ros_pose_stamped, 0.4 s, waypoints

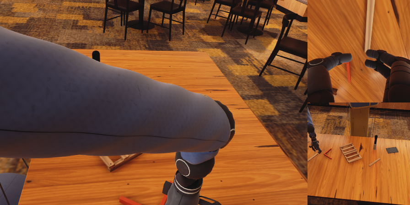R 541 -736 79, 0 0 -100, -83 -56 0, 34, tips 0 -29 159, 15 27 160, -15 27 160. Base. Camera 275 -962 708, 46 67 -58, 86 -50 10
pose: {position: {x: 0.5412, y: -0.7363, z: 0.0792}, orientation: {x: -0.884, y: 0.467, z: 0.001, w: 0.002}}
gripper: {position: 0.0338}
thumb: {thumb_x: 0.0000, thumb_y: -0.0289, thumb_z: 0.1587}
index: {index_x: 0.0152, index_y: 0.0274, index_z: 0.1602}
middle: {middle_x: -0.0152, middle_y: 0.0274, middle_z: 0.1603}
base: {forward: 0.0000, left: 0.0000, turn_left: 0.000}

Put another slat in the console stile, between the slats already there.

pose: {position: {x: 0.5561, y: -0.8117, z: 0.0602}, orientation: {x: -0.893, y: 0.450, z: -0.002, w: 0.001}}
gripper: {position: 0.0339}
thumb: {thumb_x: 0.0000, thumb_y: -0.0290, thumb_z: 0.1582}
index: {index_x: 0.0152, index_y: 0.0275, index_z: 0.1601}
middle: {middle_x: -0.0152, middle_y: 0.0275, middle_z: 0.1602}
base: {forward: 0.0000, left: 0.0000, turn_left: 0.001}
